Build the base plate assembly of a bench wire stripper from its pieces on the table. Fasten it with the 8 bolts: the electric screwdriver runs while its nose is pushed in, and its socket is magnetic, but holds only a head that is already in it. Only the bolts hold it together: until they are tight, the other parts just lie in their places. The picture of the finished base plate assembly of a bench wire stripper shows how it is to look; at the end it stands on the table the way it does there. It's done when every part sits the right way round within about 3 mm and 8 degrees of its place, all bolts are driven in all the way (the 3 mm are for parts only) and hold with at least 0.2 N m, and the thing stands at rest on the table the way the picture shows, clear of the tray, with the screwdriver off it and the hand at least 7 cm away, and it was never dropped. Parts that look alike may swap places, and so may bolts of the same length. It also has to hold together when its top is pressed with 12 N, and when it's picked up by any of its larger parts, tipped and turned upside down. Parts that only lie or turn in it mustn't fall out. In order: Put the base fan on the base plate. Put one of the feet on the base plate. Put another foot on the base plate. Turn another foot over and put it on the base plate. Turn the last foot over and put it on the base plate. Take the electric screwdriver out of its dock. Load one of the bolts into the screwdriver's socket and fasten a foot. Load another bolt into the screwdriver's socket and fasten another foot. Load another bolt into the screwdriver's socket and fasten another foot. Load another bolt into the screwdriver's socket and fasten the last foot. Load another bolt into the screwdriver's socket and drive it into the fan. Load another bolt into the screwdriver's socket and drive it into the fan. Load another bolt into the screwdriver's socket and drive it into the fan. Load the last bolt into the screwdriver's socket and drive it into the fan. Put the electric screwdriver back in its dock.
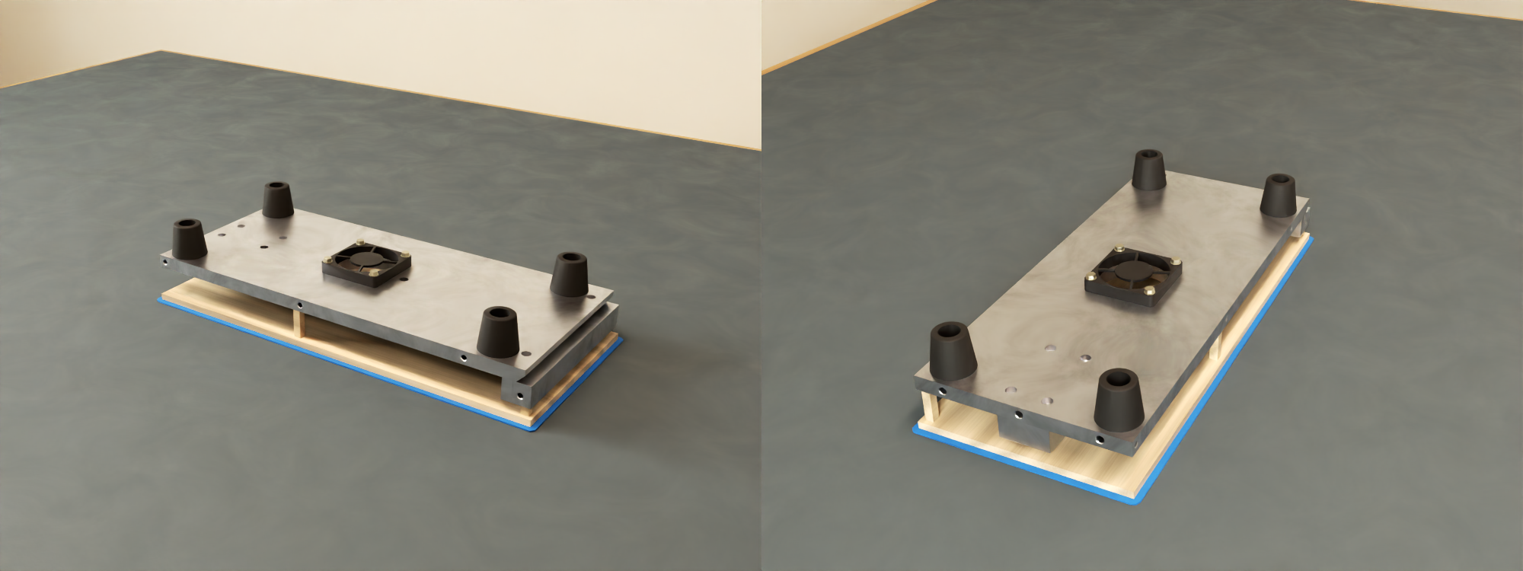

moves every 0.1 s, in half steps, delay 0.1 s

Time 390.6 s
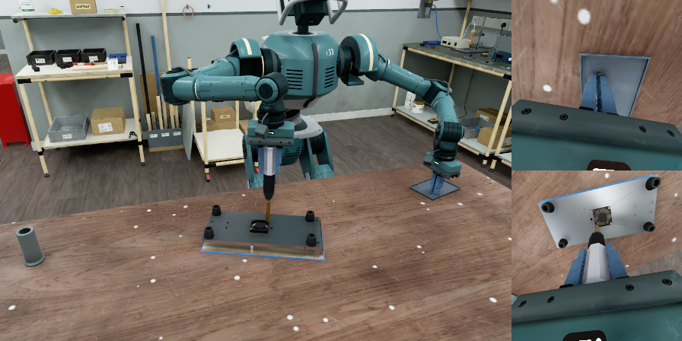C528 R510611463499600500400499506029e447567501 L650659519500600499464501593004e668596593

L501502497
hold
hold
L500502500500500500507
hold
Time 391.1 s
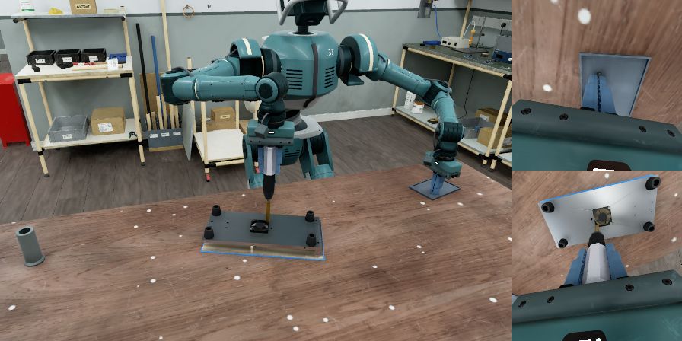C528 R510611463499600500400499506029e447567501 L650659519500600499464501593002e668596593

hold
hold
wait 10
R500504500 L500492500501500502500
R499494498 L497472499501500504500
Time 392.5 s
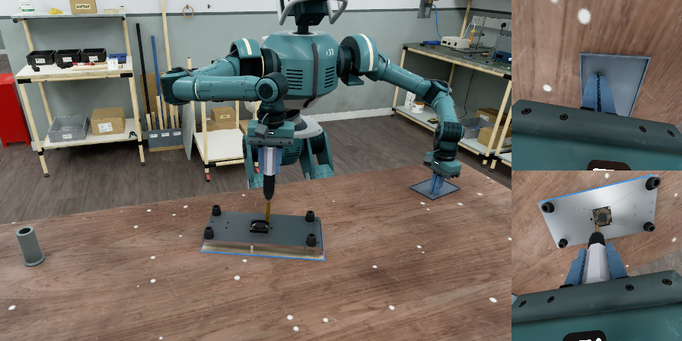C528 R510611463499600500400499506029e447567501 L650659520500600499464501593002e668596593

R501484497 L494456496499500504500
R502478499 L487454494500502506500
R503456501 L476462491500504515500
R501436502 L460472486500506525500
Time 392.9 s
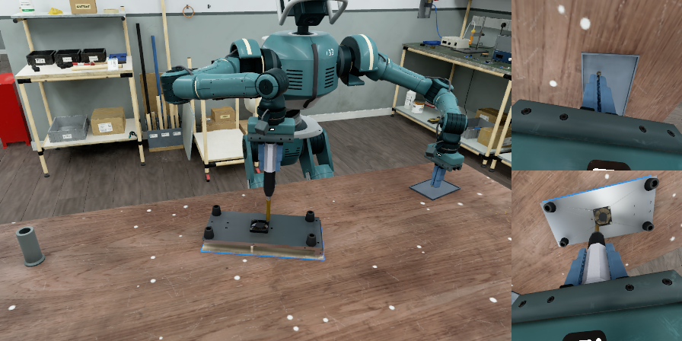C528 R510609462499600500400499506029e448566501 L649652519497600500464499593002e669593593

R500420500 L438480482501510535500
R501414502e511446501 L418478474499512544500
R511416509e512428505 L406476469497514551500
R529418518e520422504 L399474467496514554500
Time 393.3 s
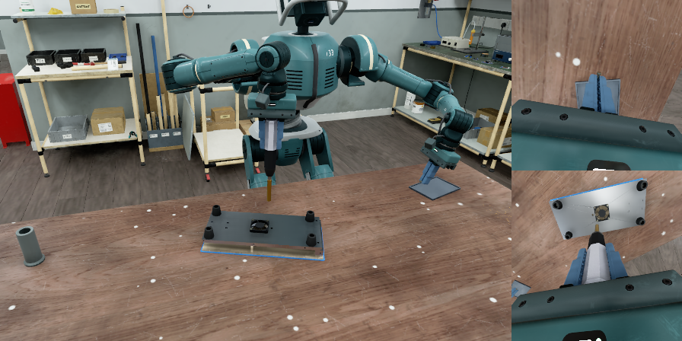C528 R511592463499600500400499506029e449559501 L634646514469595501473490596002e667596589

R553436529 L395474466497514556500
R573466538 L392476465495512556500
R585488544e551478484 L395474466492510555500
R593494548 L395470466490510556500
